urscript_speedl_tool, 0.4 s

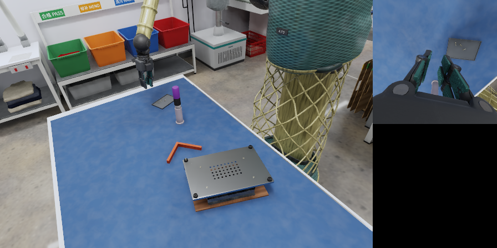R -283 636 1212, -8 100 -2, 77 7 64, 26. Base. Camera 831, -6 61 79, 100 9 0

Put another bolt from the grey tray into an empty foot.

speedl(in_tool([0.126, 0.145, 0.093, 0.06, 0.61, -0.83]), a=5)
rq_move(196)
set_base([0.000, 0.000, 0.000])
